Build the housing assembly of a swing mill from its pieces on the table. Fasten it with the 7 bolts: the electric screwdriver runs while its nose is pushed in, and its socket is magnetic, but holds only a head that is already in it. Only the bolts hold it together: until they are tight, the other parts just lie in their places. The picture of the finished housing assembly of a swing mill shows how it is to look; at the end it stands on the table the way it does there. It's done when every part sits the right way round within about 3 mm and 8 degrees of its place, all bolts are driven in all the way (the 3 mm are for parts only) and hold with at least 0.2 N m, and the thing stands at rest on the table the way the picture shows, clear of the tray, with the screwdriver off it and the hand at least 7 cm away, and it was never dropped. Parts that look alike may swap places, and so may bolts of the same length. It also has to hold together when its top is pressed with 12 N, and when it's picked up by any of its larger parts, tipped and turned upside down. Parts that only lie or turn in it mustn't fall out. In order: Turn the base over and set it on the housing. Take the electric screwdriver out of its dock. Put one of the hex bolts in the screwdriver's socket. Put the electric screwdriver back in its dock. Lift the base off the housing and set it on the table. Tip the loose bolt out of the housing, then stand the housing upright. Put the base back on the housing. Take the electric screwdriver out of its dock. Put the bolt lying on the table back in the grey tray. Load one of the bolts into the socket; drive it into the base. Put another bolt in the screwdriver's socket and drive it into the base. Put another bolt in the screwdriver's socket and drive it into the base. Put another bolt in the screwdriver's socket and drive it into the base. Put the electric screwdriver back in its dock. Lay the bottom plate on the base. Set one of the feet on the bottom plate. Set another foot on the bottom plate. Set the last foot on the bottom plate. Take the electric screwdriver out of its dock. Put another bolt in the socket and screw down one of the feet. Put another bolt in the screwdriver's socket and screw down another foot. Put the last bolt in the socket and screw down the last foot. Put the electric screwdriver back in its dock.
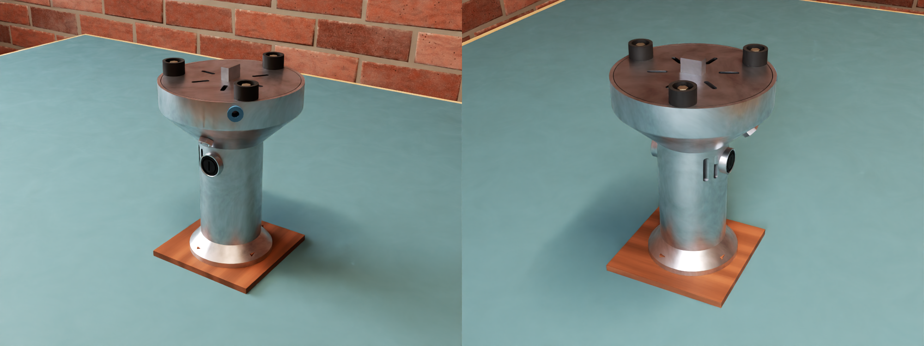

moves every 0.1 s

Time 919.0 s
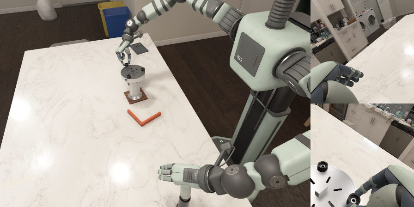C545 R459666492523589461415499448008t513523604i513551606m506537556r492535550e532590531 L516649326487589544598517493081t513509604i518414605m504412605r490412602e608579317

hold
hold
hold
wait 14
Rt501507498
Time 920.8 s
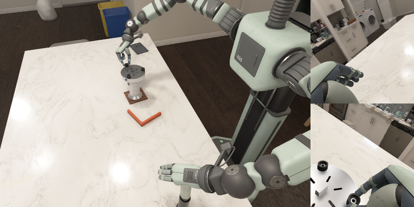C545 R459666492523589462415499448008t513523605i513551606m506537556r492535550e532590531 L516649326487589544598517493081t513509604i518414605m504412605r490412602e608579317

hold
hold
Ri501493498
hold
hold
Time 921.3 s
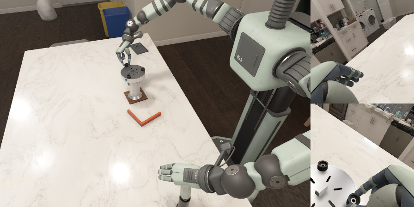C545 R459666492523589462415499448008t513523604i513551606m506537556r492535550e532590531 L516649326487589544598517493081t513509604i518414605m504412605r490412602e608579317

hold
R501501500499500499500
R500504500498500498500
R500504500498500499500
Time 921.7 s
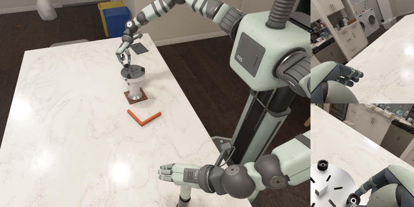C545 R459667492524589460415500448008t513523604i513551606m506537556r492535550e532591531 L516649326487589544598517493081t513509604i518414605m504412605r490412602e608579317

R501502500
hold
hold
R501499500
hold
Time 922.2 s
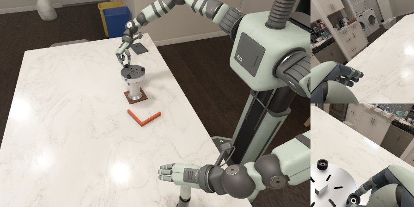C545 R459668492524588459415500448008t513523604i513551606m506537556r492535550e532592531 L516649326487589544598517493081t513509604i518414605m504412605r490412602e608579317

hold
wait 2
R502500501
hold
R501500500
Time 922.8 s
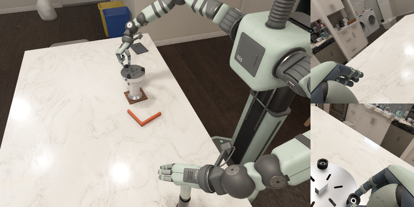C545 R459668492524588459415500448008t513523604i513551606m506537556r492535550e532592531 L516649326487589544598517493081t513509604i518414605m504412605r490412602e608579317

hold
R501500500
hold
hold
hold
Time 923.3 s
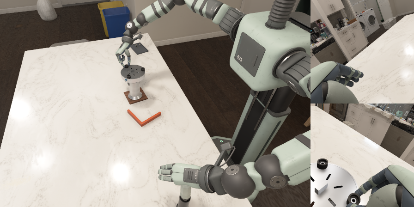C545 R459668492524588459415500448008t513523604i513551606m506537556r492535550e531592531 L516649326487589544598517493081t513509604i518414605m504412605r490412602e608579317

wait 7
R501500500
hold
hold
hold
hold
hold
Re496499495
hold
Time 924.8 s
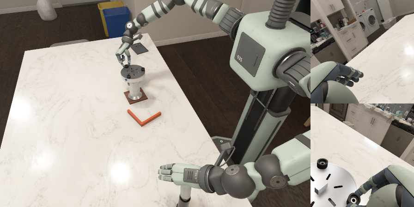C545 R459668492524588459415500448008t514523604i513551606m506537556r492535550e531592530 L516649326487589544598517493081t513509604i518414605m504412605r490412602e608579317

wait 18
Rt500506499i501494499
Rt500503499i500498499
Rt500499500i500501500
hold
Rt500499500i500501500
Rt500499500i500501500
Rt500498500i499503500
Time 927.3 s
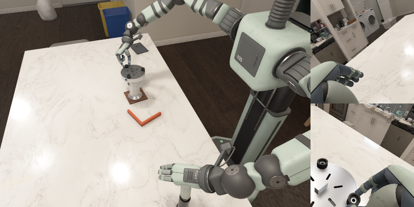C545 R459668492524588459415500448011t513522604i513552606m506537556r492535550e531592530 L516649326487589544598517493081t513509604i518414605m504412605r490412602e608579317

Rt500494500i499508500m500500501r500500501
Rt499493500i499513499m500500504r500499503
Rt499495500i499513499r500499504
Rt500498500i500510499m500500504r500499504
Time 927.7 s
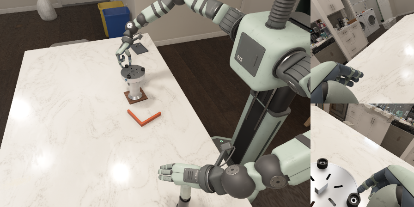C545 R459668492524588459415500448020t513516605i512561605m506536558r492535551e531592530 L516649326487589544598517493081t513509604i518414605m504412605r490412602e608579317

Rt500501500i501501500m500500503
Ri501497500r500500502
Ri500495501
Rt499501500
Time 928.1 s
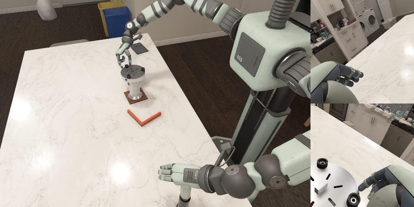C545 R459668492524588459415500448021t513516605i513563605m506536562r492534555e531592530 L516649326487589544598517493081t513509604i518414605m504412605r490412602e608579317

hold
hold
hold
hold
hold
hold
Rt499500500
hold
hold
hold
hold
hold
hold
hold
hold
hold
hold
hold
hold
Rt499499500
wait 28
Rt499500499
hold
hold
hold
Rt500500501
hold
R502498500t501499501i500501500
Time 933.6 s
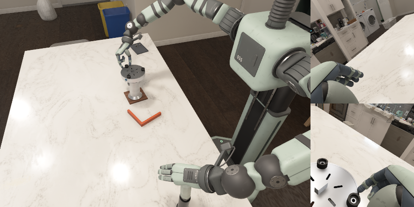C545 R459668492524588459415500448020t512516604i513562606m506536562r492534555e531592530 L516649326487589544598517493081t513509604i518414605m504412605r490412602e608579317

R502492500t501498500
R502484500t501499500
R506477496499499502500t500498500i500502500
R511472490498498504500t500499500
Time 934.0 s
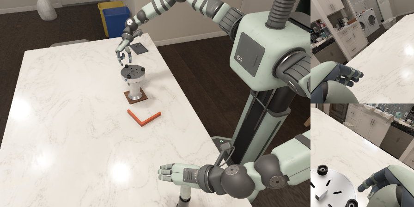C545 R459664491524588459415499448022t513515604i513562606m506536562r492534555e533588531 L516649326487589544598517493081t513509604i518414605m504412605r490412602e608579317

R516473484498497506500
R519478481498496508500
R518482482498496508500
R515487486499497506500
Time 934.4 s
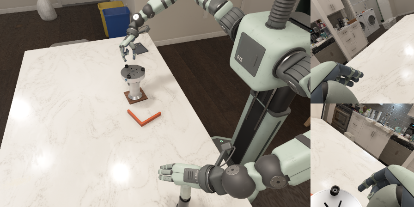C545 R467652483516589457418487444024t513514604i513564606m506536562r492534555e540580535 L516649326487589544598517493081t513509604i518414605m504412605r490412602e608579317

R512490490499498504500
R509493493499498503500
R506496496
hold
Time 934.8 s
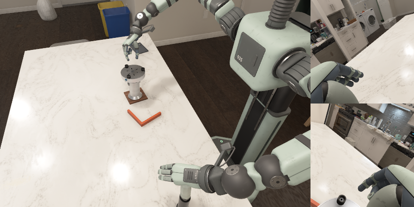C545 R470649480513589457421483442024t513514604i513564606m506536562r492534555e543578537 L516649326487589544598517493081t513509604i518414605m504412605r490412602e608579317

hold
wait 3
B494506500
B483515500
B473523499
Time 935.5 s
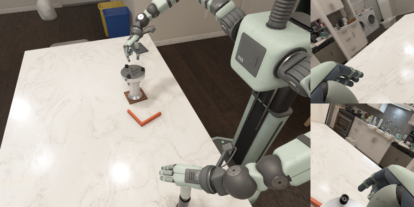C545 R471650479513589456421483442024t513514604i513564606m506536562r492534555e547578535 L517649325488589543598517493081t513509604i518414605m504412605r490412602e612579315

R508494497 B471526499
B476522500
B487512500
hold
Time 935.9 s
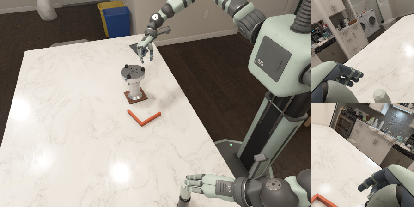C545 R489648472512589457421482442024t513514604i513564606m506536562r492534555e559578529 L534648318486589544598518493081t513509604i518414605m504412605r490412602e624579309

hold
hold
hold
hold
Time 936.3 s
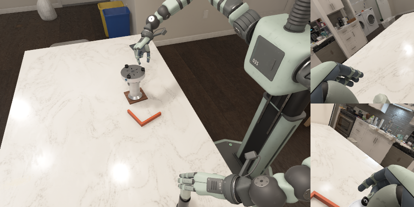C545 R485650474513589456420483442024t513514604i513564606m506536562r492534555e559578530 L530649319488589544598517493081t513509604i518414605m504412605r490412602e624579309

hold
hold
hold
hold
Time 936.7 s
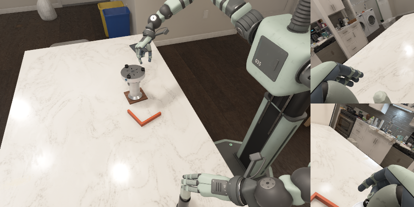C545 R487649473513589457421483442024t513514604i513564606m506536562r492534555e559578529 L532649318487589544598517493081t513509604i518414605m504412605r490412602e624579309

hold
hold
hold
hold
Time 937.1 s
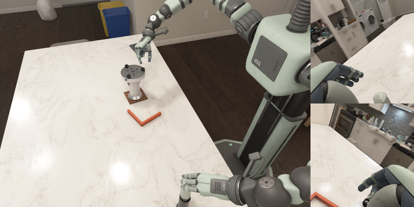C545 R486649473513589457421483442024t513514604i513564606m506536562r492534555e559578530 L531649319487589544598517493081t513509604i518414605m504412605r490412602e624579309

hold
L501500500501500500500
L501503499504501501500
L502506497509501503500
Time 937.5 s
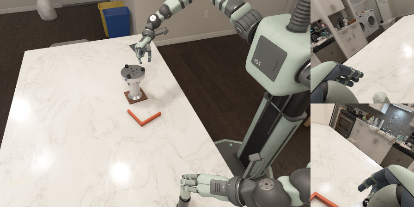C545 R486649473513589457421483442024t513514604i513564606m506536562r492534555e559578529 L531650318487588546598518493081t513509604i518414605m504412605r490412602e624581309

L503510496514501505500
L504514494519501506500
L505515494521500505500
L505514494521499505500
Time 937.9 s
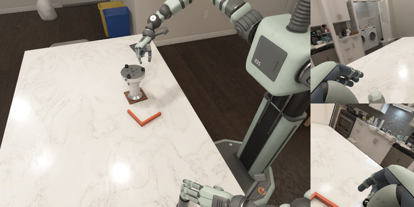C545 R486649473513589457421483442024t513514604i513564606m506536562r492534555e559578529 L532654317483574565597526497081t513509604i518414605m504412605r490412602e624596305

L504513495521497505500
L505513496520495505500
L505514497520494504500
L505515497521493504500
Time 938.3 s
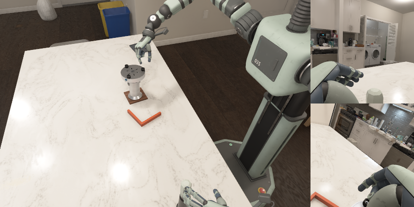C545 R486649473513589457421483442024t513514604i513564606m506536562r492534555e559578529 L533660315473546585594532513081t513509604i518414605m504412605r490412602e623614304

L505517497523491504500
L505517496523488504500
L505517497523486504500
L506517498522484505500
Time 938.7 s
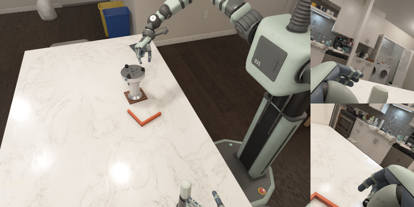C545 R486649473513589457421483442024t513514604i513564606m506536562r492534555e559578529 L534666313456513589587529539081t513509604i518414605m504412605r490412602e623633309

L507517499520482504500
L506515499516483503500
L504514500513484503500
L498509505509487502500
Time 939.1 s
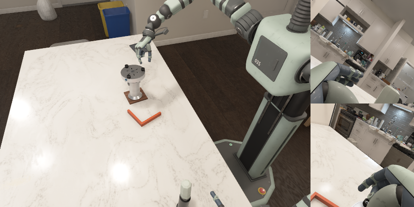C545 R486649473513589457421483442024t513514604i513564606m506536562r492534555e559578529 L536672311434489575572520566081t513509604i518414605m504412605r490412602e627642313

L491504511505493501500
L489500512502497501500
L490499510
L495499506
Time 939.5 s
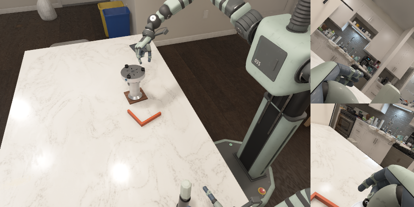C545 R486649473513589457421483442024t513514604i513564606m506536562r492534555e559578529 L531673315429484569567517572081t513509604i518414605m504412605r490412602e625644314

L499499503
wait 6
L501499500
hold
hold
hold
hold
L500499501t500499500i500499500
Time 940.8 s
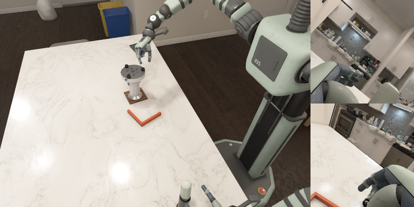C545 R486649473513589457421483442024t513514604i513564606m506536562r492534555e559578529 L531673316429484569567517572081t513509604i518414605m504412605r490412602e625644314

L495498506
L490497512m500501500r500501500
L487496516
L485495517t500498501i500502500m500502500
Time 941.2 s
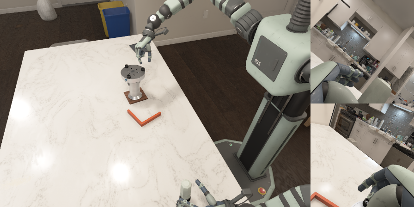C545 R486649473513589457421483442024t513514604i513564606m506536562r492534555e559578529 L526672321429484569567517572081t513508604i518413605m504413605r490413603e623644314

L485495518m500502500r500502500
L485496519t500495501r500501500
L485496518t500495500i500503500m500504500r500504500
L487496515500500499500t500496500i500506500m500505500r500504500
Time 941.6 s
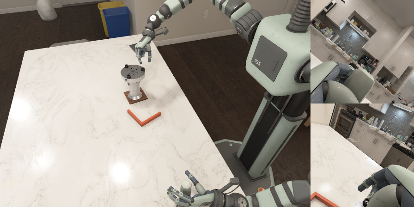C545 R486649473513589457421483442024t513514604i513564606m506536562r492534555e559578529 L519671328429484569567517572075t513504605i517416605m504415605r490415602e618644315

L491497512t500497500m500505500
L494497508t500499500i500501500m500501500r500504500
Lt500489501i500505501m500503500
L500499501t500479500i500510501m500506500
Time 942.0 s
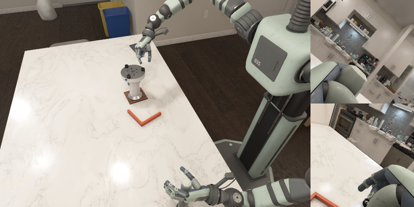C545 R486649473513589457421483442024t513514604i513564606m506536562r492534555e559578529 L516670332429485569567517572063t513497605i517422606m504420605r490420602e616643316

Lt501475499i500514501m500507500
Lt500507499i500497499m499500500
Lm500497500
Lt499517500i500492499
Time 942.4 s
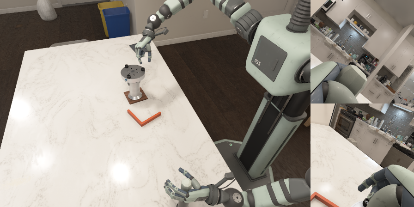C545 R486649473513589457421483442024t513514604i513564606m506536562r492534555e559578529 L516670332429485569567517572055t513492605i517425606m503423605r490420602e616643316

Lt502503500i500509499m500503499r500501500
Lt508481499i500535486m500522493r500514498
Lt513461491i500543463m501543471r501538485
Lt512458486i500528453m501540459r502547459
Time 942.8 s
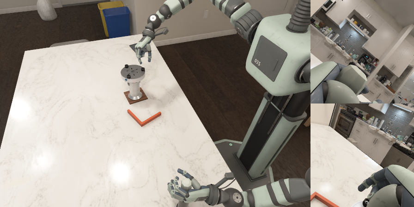C545 R486649473513589457421483442024t513514604i513564606m506536562r492534555e559578529 L516670332429485569567517572002t522473602i518463582m504454590r491446596e616643316

Lt507467485i500510464m501522457r502533451
Lt503484489i500499480r501513465
Lt501486489i500498482m500500484
Lt503488490i500497482m500499484r500499485
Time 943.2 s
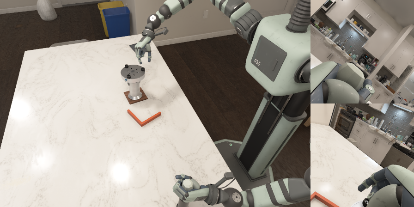C545 R486650473513589457421483442024t513514604i513564606m506536562r492534555e559578529 L516670332429485569567517572000t528454591i517466569m504467568r492470565e616643316

Lt501490493i500497481m500498483r500499484
Lt501490493i500496480m500497482r500498482
L500496500500500500500i500495479m500497481r500497481
L498491501i500494478m500496480r500496480
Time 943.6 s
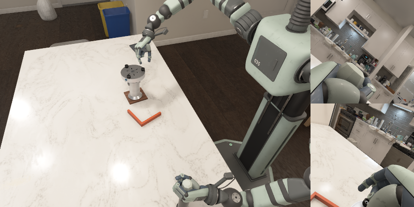C545 R486650473513589457421483442024t513514604i513564606m506536562r492534555e559578530 L515669332430484569567517572000t529452588i517467568m504468567r492471564e615644316

L498481501t500490494m500495480r500495480
L499473501t499491494i500493478m500492482r500493480
L499470501t499491494i500494479m500493480r500491478e508483489
L500469500t499490494i500493479m500493479
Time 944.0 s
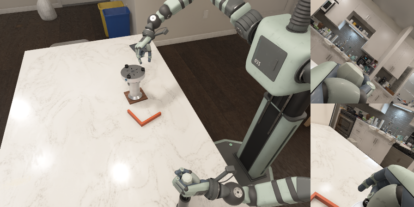C545 R486649473513589457421483442024t513514604i513564606m506536562r492534555e559578530 L514660332429484569567517572000t530449586i517468567m504469566r492472562e618638312

L501467500t499490494m500492480r500493479
L501467500t498489494i500493478m500493479
L502469500m500492480
L502471500t498488493i500494478m501493478r499493478
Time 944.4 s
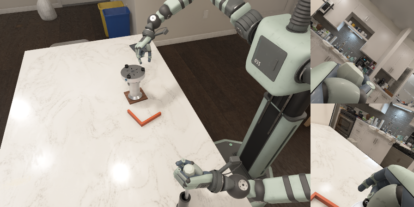C545 R486649473513589457421483442024t513514604i513564606m506536562r492534555e559578529 L514645332429484569567517572000t529449587i517468567m504470565r492473562e622629308

L501476500i500494477m501492479
L501481500m501493478r500493477
L501488500
L501495501t498488493i500494476m500492478r500492477
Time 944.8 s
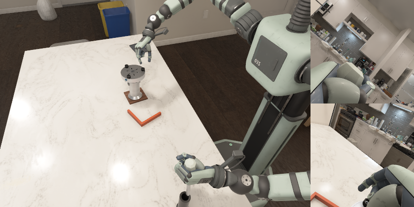C545 R486649473513589457421483442024t513514604i513564606m506536562r492534555e559578529 L514638332429484569567517572000t530449587i517468567m505470565r492474561e624625306

hold
Lm500492477
Lt498488493i500495477
Li500493476
Lm500492477
Lt497488493i500495477
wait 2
Li500495476
hold
L501498501499500499500
Li499495476
